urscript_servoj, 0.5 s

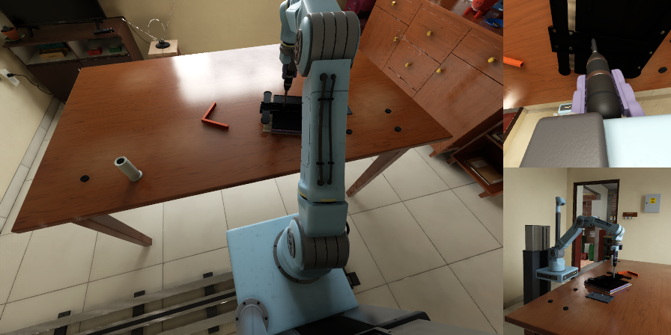R joints 11 40 -3 67 -24 87 -39, 655 -128 198, -1 0 -100, -1 -100 0, 33. Torso joints 410. Base. Camera 8 168 623, 52 -13 -84, -24 -97 0
servoj([0.1855, 0.6952, -0.0497, 1.1737, -0.4142, 1.5236, -0.6748])
rq_move(139)
set_torso([0.410])
set_base([0.000, 0.000, 0.0000])

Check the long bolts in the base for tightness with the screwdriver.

servoj([0.1783, 0.6211, -0.0501, 1.2743, -0.4041, 1.4872, -0.6557])
rq_move(255)
